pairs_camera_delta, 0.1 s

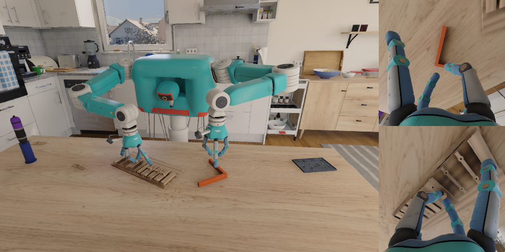R -238 148 902, 6 93 37, 54 -35 77, 4, tips 0 -9 123, 87 0 116, 0 9 124, -91 0 113. L 99 105 784, 2 92 40, -99 -3 10, 18, tips 0 15 123, 90 0 114, 0 -16 123, -96 0 109. Base. Camera 535, -2 -92 -40

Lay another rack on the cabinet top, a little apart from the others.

R: position x=+0 y=+7 z=+2 grip=-4 thumb thumb_x=+0 thumb_y=+4 thumb_z=-2 index index_x=+0 index_y=+0 index_z=+0 middle middle_x=+0 middle_y=-5 middle_z=-3 ring ring_x=-1 ring_y=+0 ring_z=-1 | L: grip=+1 thumb thumb_x=+0 thumb_y=+1 thumb_z=+0 index index_x=+4 index_y=+0 index_z=-3 middle middle_x=+0 middle_y=+0 middle_z=+0 ring ring_x=+1 ring_y=+0 ring_z=+0 | base forward=+0 left=+0 turn_left=+0.0
